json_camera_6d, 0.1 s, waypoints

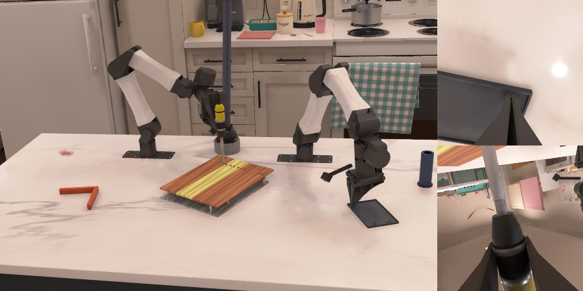R 6 -64 1994, 36 49 -79, 93 -19 31, 32. L 408 172 1771, 13 91 39, -22 -35 91, 1. Camera 1634, -6 -92 -38
{"right": {"position": [0.006, -0.064, 1.994], "rotation": [0.000, 0.848, 0.530, 0.933, -0.191, 0.306], "gripper": 0.032}, "left": {"position": [0.408, 0.172, 1.771], "rotation": [-0.965, 0.207, -0.158, -0.225, -0.351, 0.909], "gripper": 0.001}}

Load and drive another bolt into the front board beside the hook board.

{"right": {"position": [0.005, -0.065, 1.994], "rotation": [-0.001, 0.849, 0.529, 0.933, -0.189, 0.305], "gripper": 0.027}, "left": {"position": [0.403, 0.168, 1.761], "rotation": [-0.957, 0.234, -0.172, -0.249, -0.352, 0.902], "gripper": 0.000}}
